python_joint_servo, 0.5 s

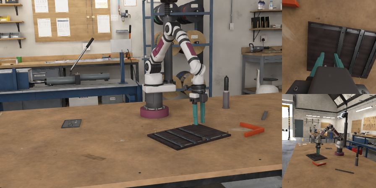R joints -16 41 97 -11 47 -22, 416 121 63, 1 2 -100, 40 -91 -2, 32. Camera 1698 -378 447, -97 17 -18, 18 98 -3
arm.servo_j([-0.272, 0.722, 1.691, -0.190, 0.828, -0.382])
arm.gripper.move(0.032)

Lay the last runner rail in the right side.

arm.servo_j([-0.424, 0.681, 1.735, -0.132, 0.769, -0.324])
arm.gripper.move(0.038)
